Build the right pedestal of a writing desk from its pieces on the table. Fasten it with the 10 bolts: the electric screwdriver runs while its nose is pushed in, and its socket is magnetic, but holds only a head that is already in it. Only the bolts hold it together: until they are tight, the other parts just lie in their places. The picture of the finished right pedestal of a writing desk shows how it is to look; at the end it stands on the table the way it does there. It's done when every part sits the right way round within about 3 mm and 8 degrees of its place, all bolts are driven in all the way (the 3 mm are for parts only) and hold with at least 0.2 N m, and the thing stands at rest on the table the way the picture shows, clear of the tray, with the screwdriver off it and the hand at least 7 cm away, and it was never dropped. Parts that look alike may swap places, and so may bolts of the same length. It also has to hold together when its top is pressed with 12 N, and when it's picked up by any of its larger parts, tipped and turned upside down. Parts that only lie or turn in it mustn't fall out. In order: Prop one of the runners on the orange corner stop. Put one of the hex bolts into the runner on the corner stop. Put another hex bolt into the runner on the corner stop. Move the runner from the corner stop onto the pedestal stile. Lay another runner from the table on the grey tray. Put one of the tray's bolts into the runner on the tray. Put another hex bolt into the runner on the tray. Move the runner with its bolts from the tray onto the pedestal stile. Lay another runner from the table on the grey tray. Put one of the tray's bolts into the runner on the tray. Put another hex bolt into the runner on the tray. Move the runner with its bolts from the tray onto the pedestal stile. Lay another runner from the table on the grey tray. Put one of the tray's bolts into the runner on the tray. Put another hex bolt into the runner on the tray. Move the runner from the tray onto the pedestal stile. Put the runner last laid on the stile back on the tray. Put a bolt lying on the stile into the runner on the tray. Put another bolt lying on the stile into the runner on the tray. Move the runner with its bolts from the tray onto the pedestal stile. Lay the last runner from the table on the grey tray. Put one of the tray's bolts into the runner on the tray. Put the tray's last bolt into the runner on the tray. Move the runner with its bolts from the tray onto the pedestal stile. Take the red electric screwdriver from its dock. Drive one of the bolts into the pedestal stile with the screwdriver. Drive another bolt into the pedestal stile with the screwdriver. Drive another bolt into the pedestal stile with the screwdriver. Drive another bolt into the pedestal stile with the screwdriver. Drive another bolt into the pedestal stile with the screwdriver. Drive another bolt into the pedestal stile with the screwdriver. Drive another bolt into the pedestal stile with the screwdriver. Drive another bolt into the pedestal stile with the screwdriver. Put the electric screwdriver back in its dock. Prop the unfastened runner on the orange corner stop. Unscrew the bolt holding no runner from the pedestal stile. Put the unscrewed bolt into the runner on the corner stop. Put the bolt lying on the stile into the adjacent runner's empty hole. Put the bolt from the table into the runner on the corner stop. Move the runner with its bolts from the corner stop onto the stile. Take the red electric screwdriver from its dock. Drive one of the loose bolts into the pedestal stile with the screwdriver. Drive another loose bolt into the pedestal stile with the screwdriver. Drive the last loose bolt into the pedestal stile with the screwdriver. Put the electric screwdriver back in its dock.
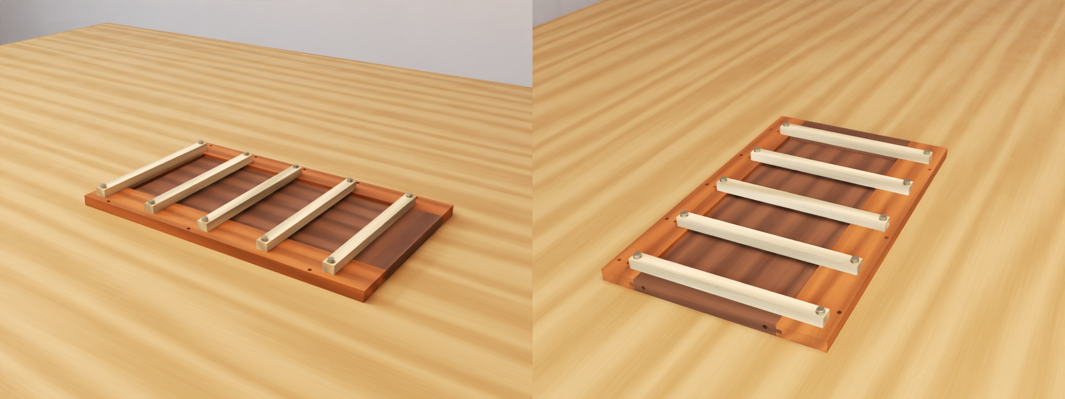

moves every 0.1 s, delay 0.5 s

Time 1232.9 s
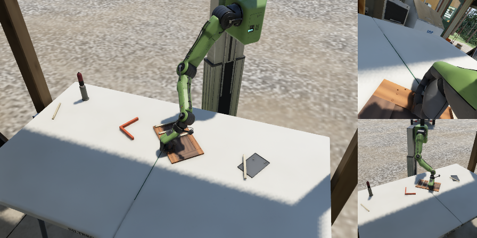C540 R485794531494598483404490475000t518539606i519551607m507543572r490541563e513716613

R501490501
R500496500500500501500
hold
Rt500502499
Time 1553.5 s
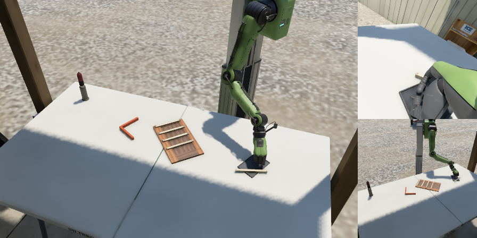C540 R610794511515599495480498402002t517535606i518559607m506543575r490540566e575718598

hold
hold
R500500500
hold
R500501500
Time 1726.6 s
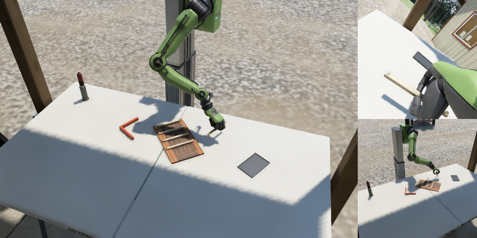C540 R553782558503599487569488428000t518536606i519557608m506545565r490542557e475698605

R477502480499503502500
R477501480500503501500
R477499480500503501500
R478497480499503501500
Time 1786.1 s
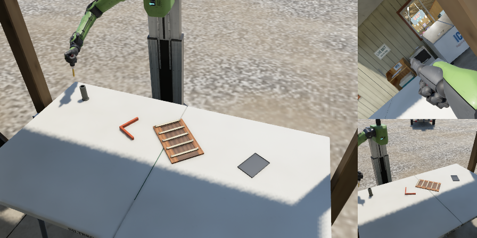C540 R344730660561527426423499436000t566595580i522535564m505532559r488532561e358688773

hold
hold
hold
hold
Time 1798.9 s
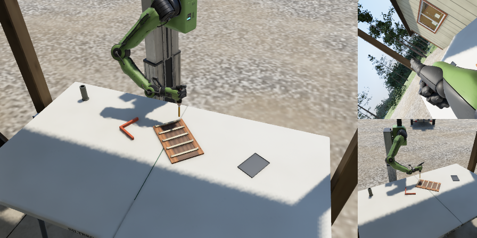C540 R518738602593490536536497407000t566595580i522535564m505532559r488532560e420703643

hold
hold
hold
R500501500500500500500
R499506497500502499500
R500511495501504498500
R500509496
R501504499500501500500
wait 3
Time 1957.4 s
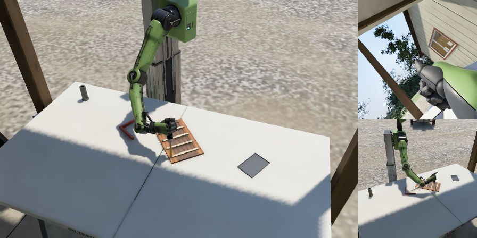C540 R505745538596490525520464409000t555600578i523535562m505531558r489529556e446721605

R499503507496499499500
R499500504
R500496502500498500500
R500492499501497501500
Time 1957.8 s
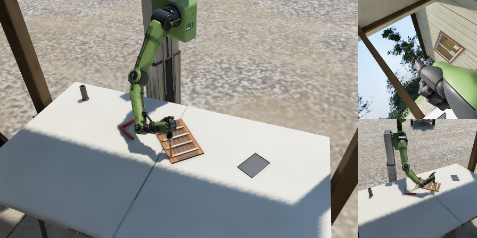C540 R504747542596490526519455413000t554600578i523535562m505531558r489529556e447723605

R500490498502497502500
R500493499
hold
hold
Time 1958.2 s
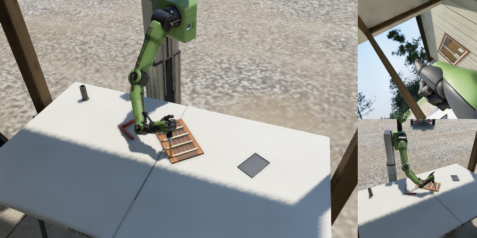C540 R504747544596491528520452415000t554600578i523535562m505531558r489529556e446723606

hold
hold
hold
hold
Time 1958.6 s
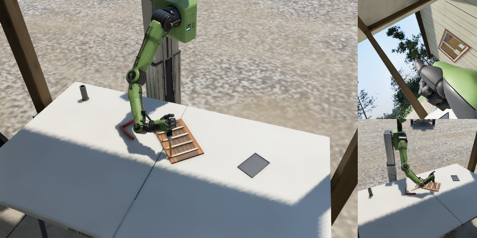C540 R504745544595492530523454414000t554600578i523535562m505531558r489529556e444721605

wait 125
R499498501
R497494502498498502500
R494491501497497504500
R491493497498498508500
R490498493499500512500
R491503489499503515500
R491506486499505516500
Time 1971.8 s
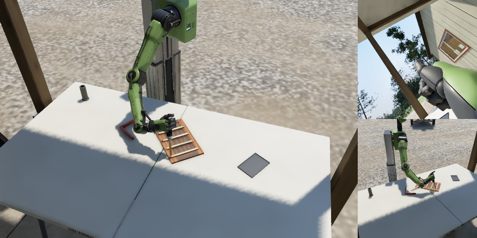C540 R503744544595493531524454415000t554600578i523535562m505531558r489529556e443720605

R492509485499506516500
R492511485499507516500
R492512484499507516500
R491512483499508515500
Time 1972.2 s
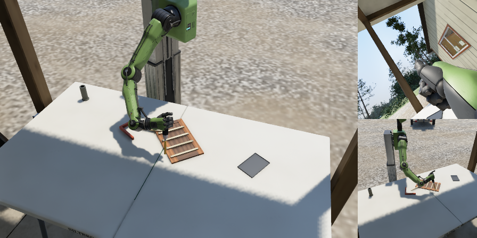C540 R499744541595508531531457415000t554600578i523535562m505531558r489529556e436714604

R491512483499508513500
R492511485499508511500
R495508488499506508500
R496505492499504506500
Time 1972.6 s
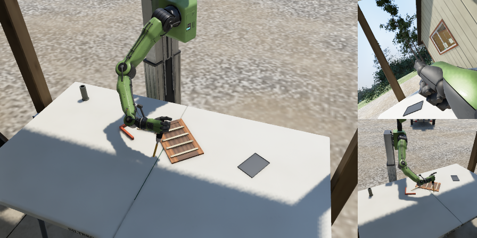C540 R496749534593530521532464412000t554600578i523535562m505531558r489529556e430707602

R498502496
hold
R501500500499500501500
hold
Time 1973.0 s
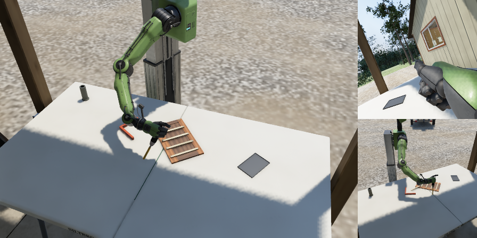C540 R492754527589544511527468409000t554600578i523535562m505531558r489529556e429704602

R500499500
hold
R499499499 B498500496
R493501498500501501500 B491500484
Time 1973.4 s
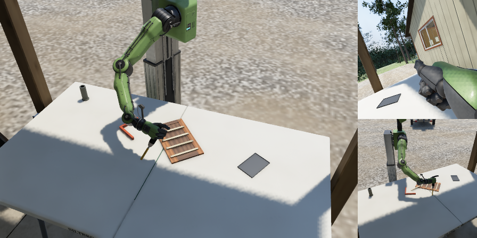C540 R492755526588547509527468409000t554600578i523535562m505531558r489529556e428704601

R479504497500502500500 B481501466
R463505498500503500500 B473501450
R457504500500503500500 B467502441
R466503502500503500500 B466502438
R482502502500502500500 B468502443
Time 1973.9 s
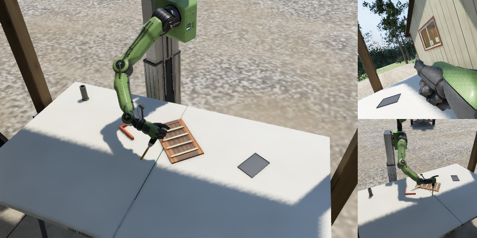C540 R490755526588547508526468409000t554600578i523535562m505531558r489529556e426704604

R503500499 B474501455
R521498495500498501500 B483501472
R536495492500496502500 B494500489
R541494491500496502500
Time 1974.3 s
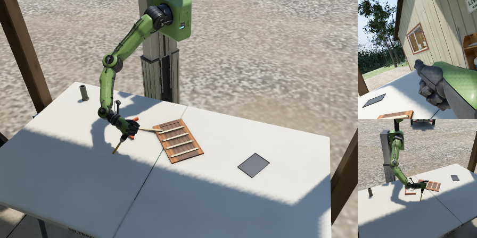C540 R440758539588547491507468405000t554600578i523535562m505531558r489529556e403705626

R535495493500497502500
R520496498
R506496501499499501500
R500498501
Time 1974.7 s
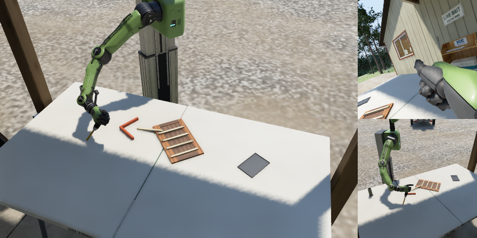C540 R417757553587546481496468405000t554600578i523535562m505531558r489529556e391704641

hold
hold
hold
hold
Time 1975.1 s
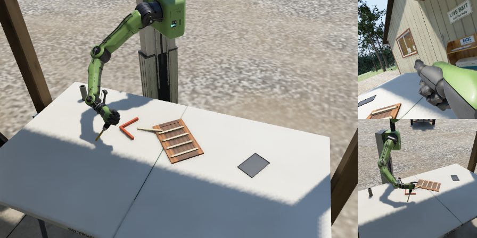C540 R431755551587547484500468405000t554600578i523535562m505531558r489529556e391704641

R500499501
hold
hold
R501499500
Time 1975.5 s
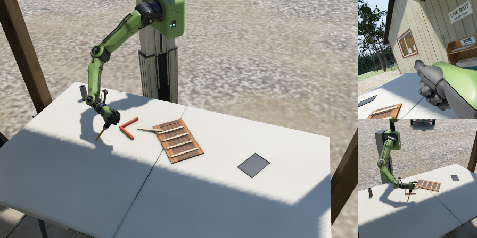C540 R431755551587547484501467405000t554600578i523535562m505531558r489529556e391704641

R507495502500498500500
R515491503500496498500
R526487503500496495500
R537484502499496493500
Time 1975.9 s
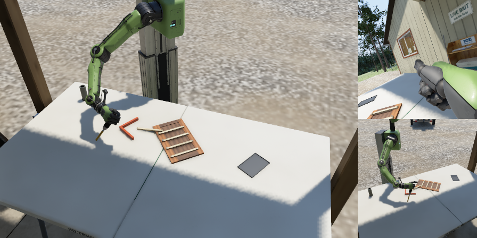C540 R430755551587547484501467405000t554600578i523535562m505531558r489529556e391704641

R545482499499497491500
R548481496499500489500
R548482492499502487500
R547483490499504486500
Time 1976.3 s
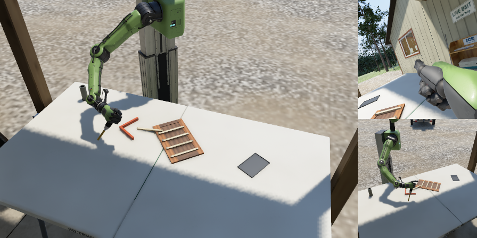C540 R435753552589544488503468405000t554600578i523535562m505531558r489529556e391703641

R547485487500506485500
R548486485502507485500
R547487483503508485500
R546488480505508485500
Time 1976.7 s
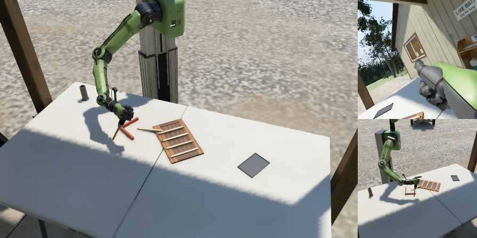C540 R452746552594532490502466406000t554600578i523535562m505531558r489529556e393708641

R545492478507508486500
R543496477508508487500
R536503479508507491500
R528509482508506494500
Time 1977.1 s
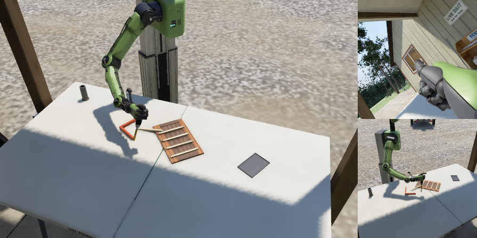C540 R475737545598507481484470406000t554600578i523535562m505531558r489529556e411724641

R515513489505504498500
R504513497502502500500
R499509501
hold
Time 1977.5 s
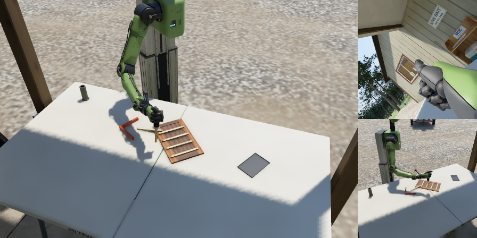C540 R494734535594488469467485407000t554600578i523535562m505531558r488529556e432733638

hold
hold
hold
hold
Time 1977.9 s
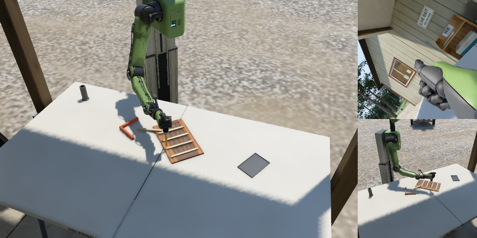C540 R500739531592486463462492408000t554600578i523535562m505531558r488529556e439734637

hold
hold
hold
hold
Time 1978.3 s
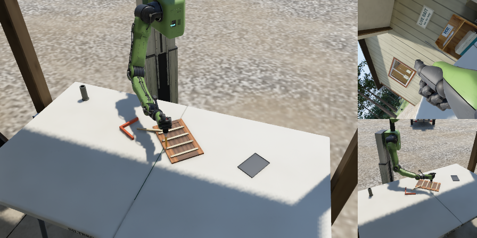C540 R499740531592487463462492408000t554600578i523535562m505531558r488529556e439734637

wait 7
R501500500
R503502500
R503501500499500500500
hold
R500499501500500501500
hold
hold
hold
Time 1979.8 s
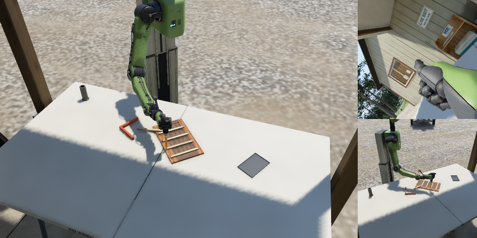C540 R500741531592486463462492408000t554600578i523535562m505531558r488529556e440734636

hold
hold
hold
hold
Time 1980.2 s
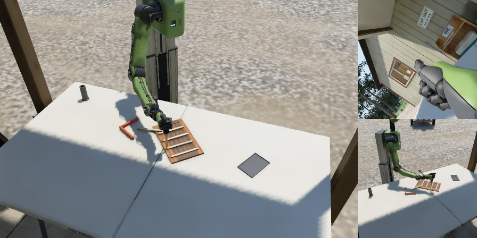C540 R500741531592486463462491408000t554600578i523535562m505531558r488529556e440734636

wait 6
R500500500
hold
R500500499
R501501499
R501501500500500500500
hold
R499500501
hold
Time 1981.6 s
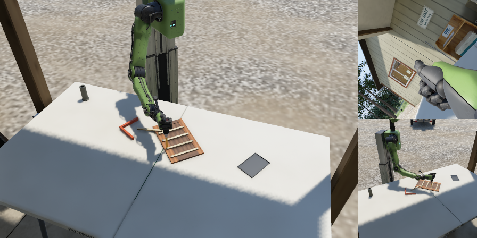C540 R500741530592486463462491408000t554600578i523535562m505531558r488529556e440734636

R500500500
hold
hold
hold
